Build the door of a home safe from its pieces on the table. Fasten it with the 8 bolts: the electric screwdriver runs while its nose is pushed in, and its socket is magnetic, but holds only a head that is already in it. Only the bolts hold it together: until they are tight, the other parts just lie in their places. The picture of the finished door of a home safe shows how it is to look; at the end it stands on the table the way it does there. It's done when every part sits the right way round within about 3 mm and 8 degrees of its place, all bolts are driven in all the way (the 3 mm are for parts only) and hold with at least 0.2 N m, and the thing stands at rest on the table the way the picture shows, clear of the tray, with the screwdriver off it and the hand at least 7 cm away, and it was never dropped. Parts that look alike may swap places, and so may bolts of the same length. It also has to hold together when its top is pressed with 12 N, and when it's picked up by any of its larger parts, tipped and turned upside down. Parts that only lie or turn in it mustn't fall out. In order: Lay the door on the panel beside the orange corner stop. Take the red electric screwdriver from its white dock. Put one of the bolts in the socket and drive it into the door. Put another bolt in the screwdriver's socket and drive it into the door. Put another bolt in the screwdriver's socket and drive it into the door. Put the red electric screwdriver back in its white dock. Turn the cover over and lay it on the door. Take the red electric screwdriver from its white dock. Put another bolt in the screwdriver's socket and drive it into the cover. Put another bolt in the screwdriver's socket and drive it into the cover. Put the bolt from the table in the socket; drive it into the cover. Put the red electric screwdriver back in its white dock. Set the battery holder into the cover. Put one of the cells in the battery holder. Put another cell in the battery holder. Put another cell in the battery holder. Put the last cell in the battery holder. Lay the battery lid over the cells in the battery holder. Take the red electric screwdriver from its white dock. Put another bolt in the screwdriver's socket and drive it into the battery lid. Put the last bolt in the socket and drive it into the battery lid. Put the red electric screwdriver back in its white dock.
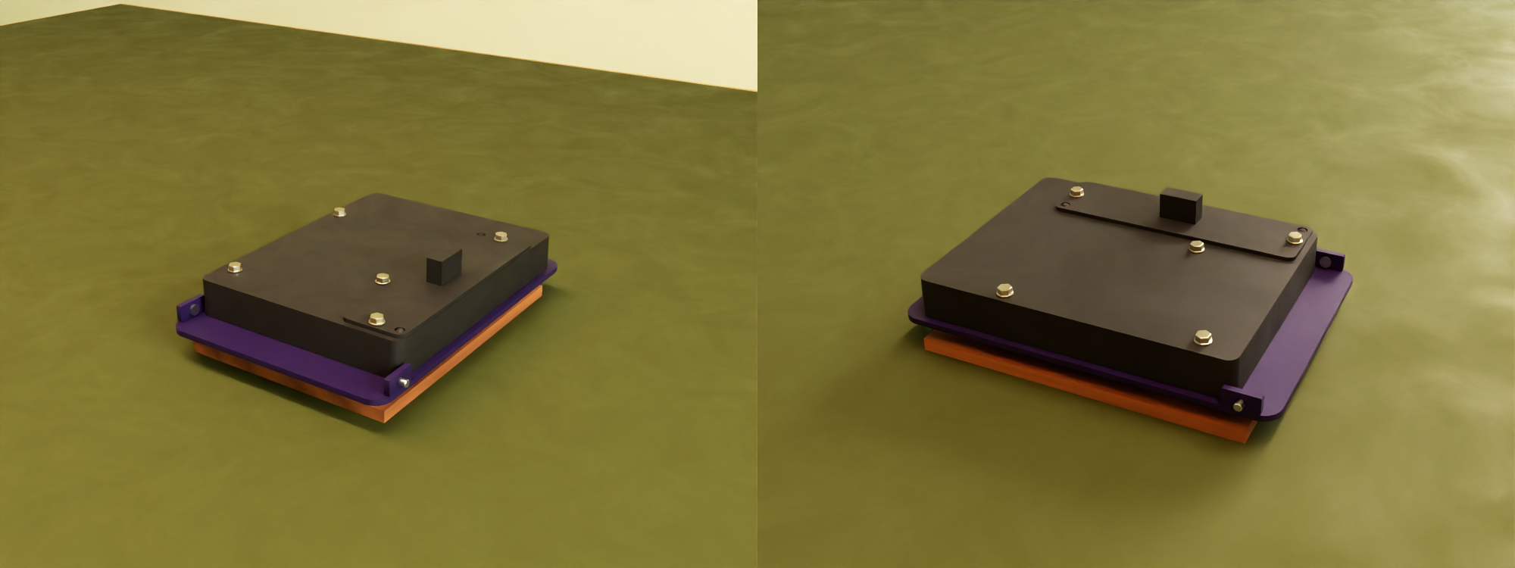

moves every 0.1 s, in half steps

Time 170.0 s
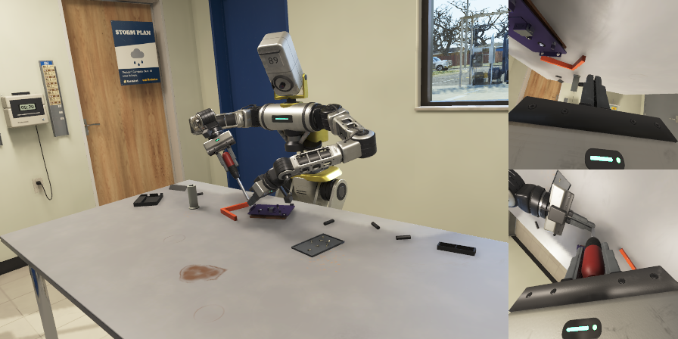C514 R474585605539587468408538491030e435551691 L488617593442566547437500423002e589567580

R500500500479450517500
R498498500479452517500
R500498500477452519500
R500498500477452519500
R500498500479452519500e500498500
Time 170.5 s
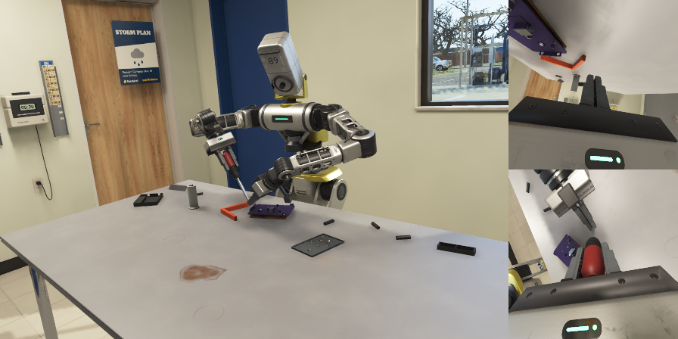C514 R474585605539586468420514441030e435553691 L488616593442566547437500423002e589567580

R500498500479452519500
R502498500479452519500
R500498500477450519500
R500498500479452517500
R500500500486470511500
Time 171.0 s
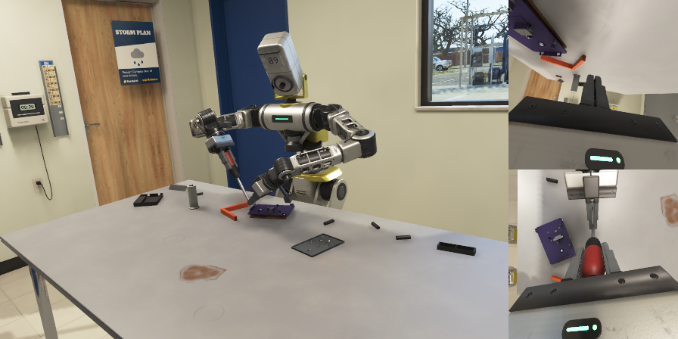C514 R474585605538587468454488412030e435554690 L488616594442566547437500423001e590567580

hold
R500500500498498500500
hold
hold
hold
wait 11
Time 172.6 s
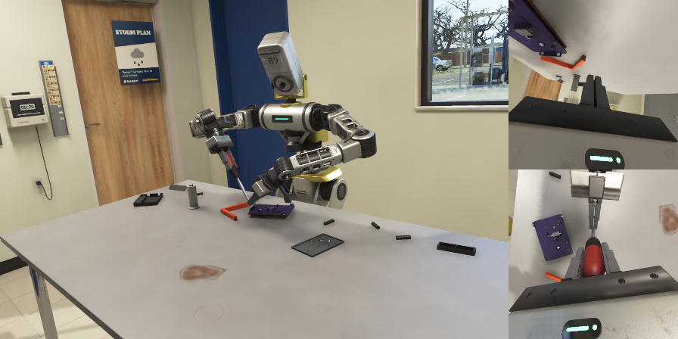C514 R474585605539587468459485410030e435554690 L488617593442566547437500423002e589567580

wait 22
L500500500500500500515
L500500500500500500508
hold
R500496500
R498494502
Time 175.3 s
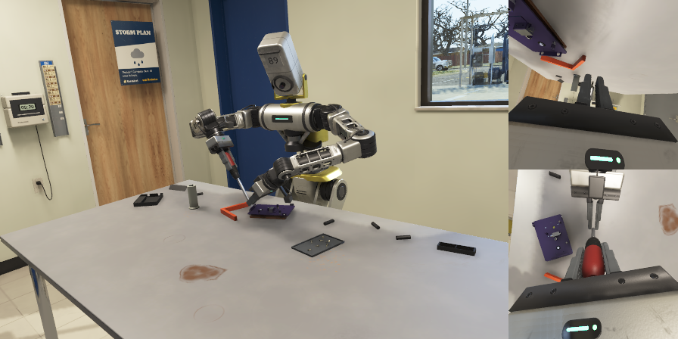C514 R474586605539586468459485410030e435554690 L488616593442566547437500423010e589567580

R500488504500500502500 L504498498
R504486510502500504500 L508496496
R519486515506500506500 L519496485494502498500
R535492520508500510500e506474492 L533498472488508499505
R559500523513500513500 L548504456478516497500
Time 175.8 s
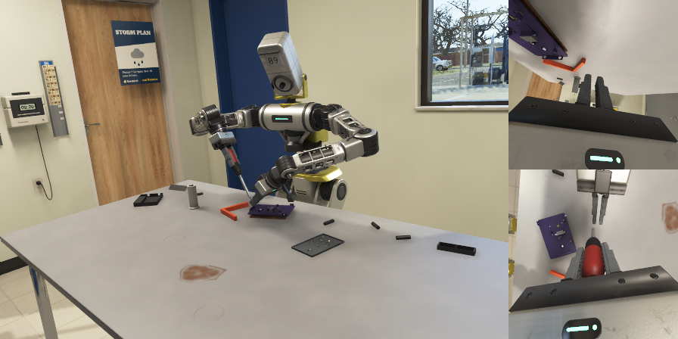C514 R478583608534589471459486410030e435551690 L492616590443568546435497424014e592566580

R579510526515500517500 L559510441470524493500
R591518528517500521500 L569518431459534490500
R595520530519500523500 L576524422451542486500
R597520529519500521500e557468441 L580526420451546484500
R597518529519500521500 L580526418453548482504e508482498
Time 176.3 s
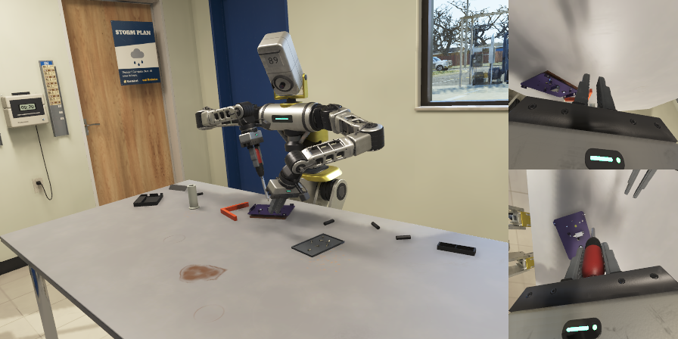C514 R501588615516598486461493408030e446543677 L510621572464588532414481454015e597562581

R589520528517500519500 L582526418455550478500
R579520524515500517500 L584524416457552476500
R561528519513500513500 L579528424463550476497
R545532514508498510500 L567528431469544477500
R524532509504500506500 L552530448477536481500
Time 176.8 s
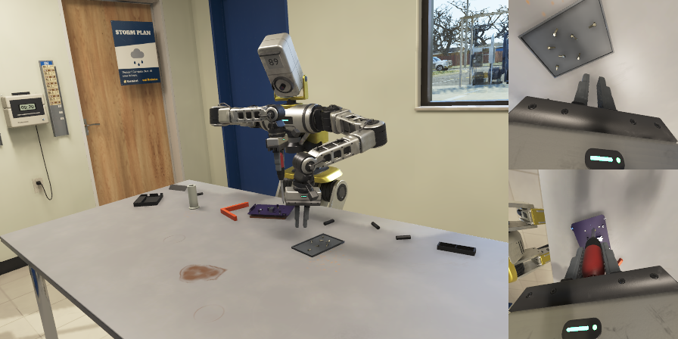C514 R520595621501600499462500408030e462541665 L531628551492599507400492502016e598559581

R510530504502500502500 L536536464483526485500
R502524500 L519536479490514492500
R500516500 L508532492496506496500e494502498
R500508500 L502526500
R500502500 L498516500
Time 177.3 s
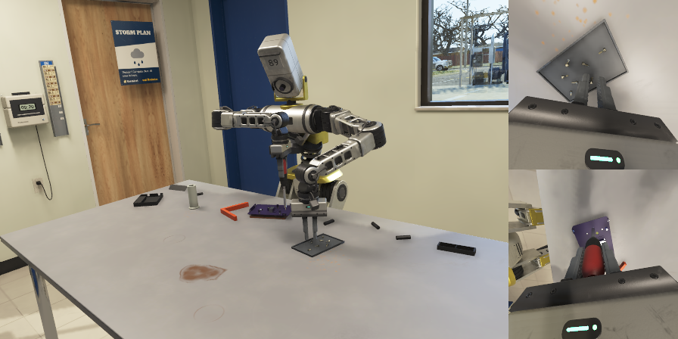C514 R521601622500600500462500408030e463545664 L537636546500600500401500516016e597561580

L500510500
hold
hold
hold
hold
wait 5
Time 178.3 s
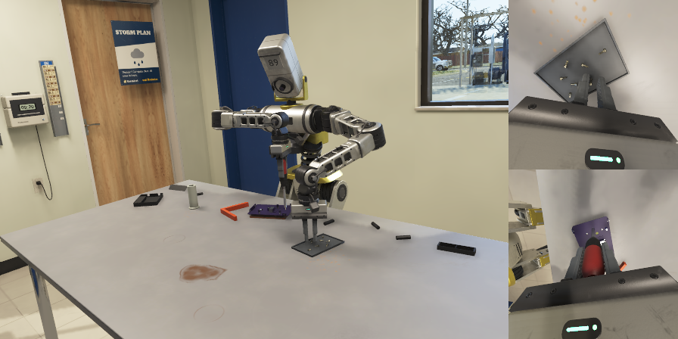C514 R521601622500600500462500408030e463544664 L537638546500600500401500515016e597561580

hold
hold
hold
hold
hold
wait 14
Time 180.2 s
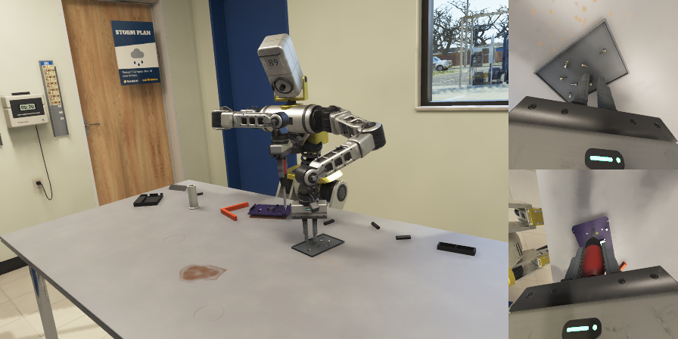C514 R521601622500600500462500408030e463544664 L537638546500600500401500515016e597561580

hold
hold
hold
hold
hold
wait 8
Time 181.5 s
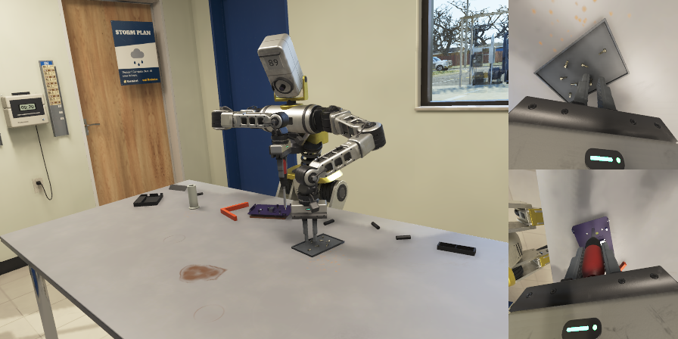C514 R521601622500600500462500408030e463544664 L537638546500600500401500515016e597561580

hold
hold
hold
hold
hold
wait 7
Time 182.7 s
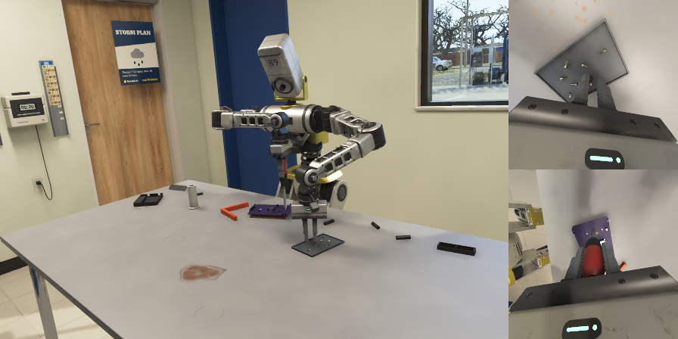C514 R521601622500600500462500408030e463544664 L537638546500600500401500515016e597561580

hold
hold
hold
hold
hold
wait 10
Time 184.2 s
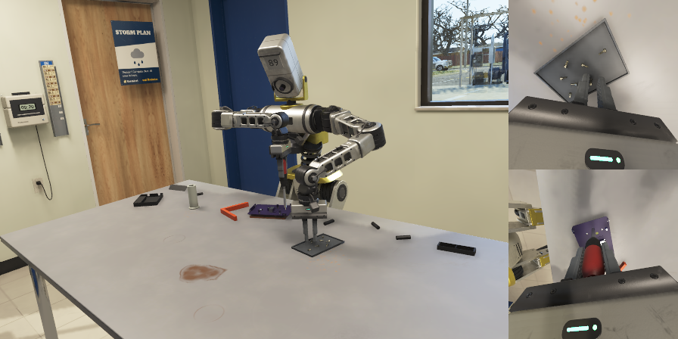C514 R521601622500600500462500408030e463544664 L537638546500600500401500515016e597561580

hold
hold
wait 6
L500500500500500500494
R500500500 L500502500
R500504500 L502504500500498500500
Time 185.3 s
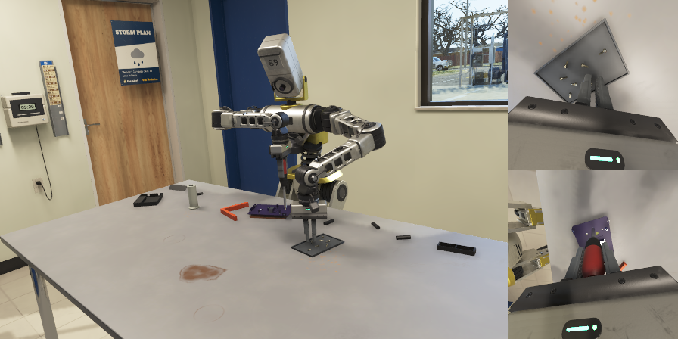C514 R521601622500600500462500408030e463544664 L537638546500600500401500515009e597561580

R500506500 L504508500
L502510500
R500502500 L500510500
L500508500
L500508500
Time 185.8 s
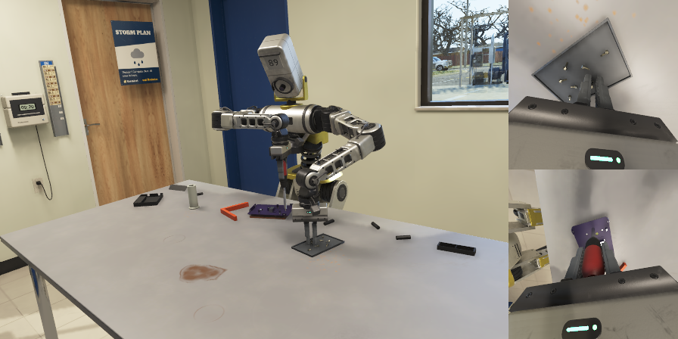C514 R521602622500600500462500408030e463545664 L537640546500600500401500514009e596562580

L500506500
R502498500
L500502500
hold
R500500498
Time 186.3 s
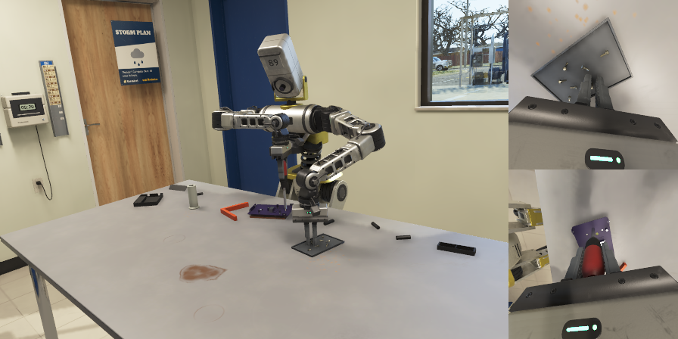C514 R522602622500600500462500408030e463545664 L537640546500600500401500514009e596562580

hold
R500502500
hold
R500502500
R500502500
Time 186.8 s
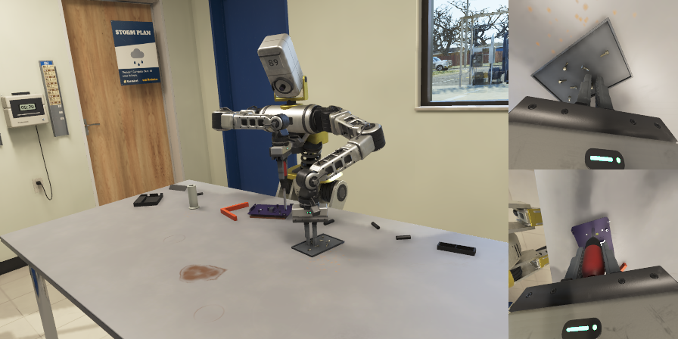C514 R521603622500600500462500408030e463545664 L537640546500600500401500514009e596562580

hold
hold
hold
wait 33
L500502500500500500491
R500502500
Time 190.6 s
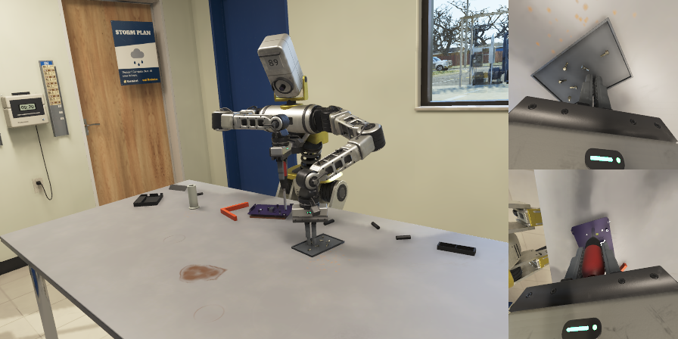C514 R521603622500600500462500408030e463546664 L537640546500600500401500514002e596562580

R500504500
R500508500
R500510500
R500512500
R500512500
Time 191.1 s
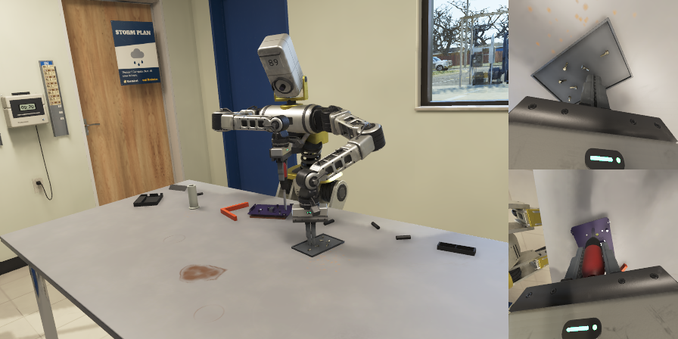C514 R521604622500600500462500408030e463546664 L537640546500600500401500514002e596562580

hold
hold
L500498500
R500508500500500500500 L500494500
L500486500
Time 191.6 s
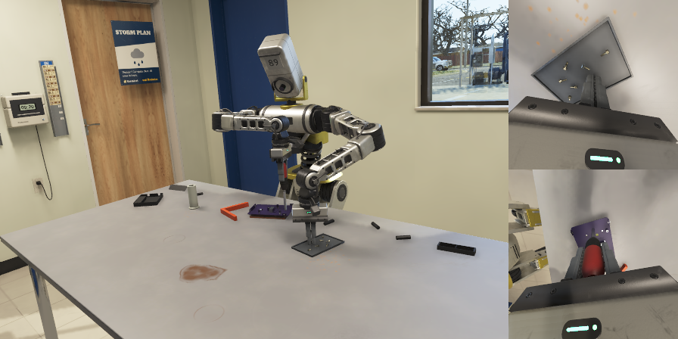C514 R521604622500600500462500408030e463546664 L537640546500600500401500515002e596562580

L500482500
R500508500 L500482500
L500486500
hold
hold
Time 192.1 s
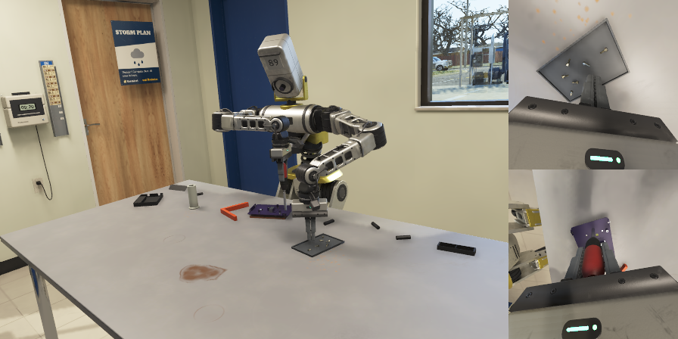C514 R521604622500600500462500408030e463546664 L537636546500600500401500514002e597561580

R500510500
hold
hold
hold
hold
